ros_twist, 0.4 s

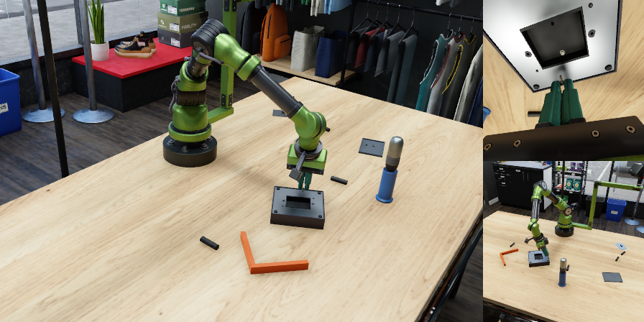R 411 2 59, -14 31 -94, -92 -40 1, 6. Camera 931 -1023 732, -51 72 -48, 80 60 5

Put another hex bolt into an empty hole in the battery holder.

twist: {linear: {x: -0.002, y: 0.000, z: -0.008}, angular: {x: 0.00, y: 0.00, z: 0.01}}
gripper: {position: 0.000}
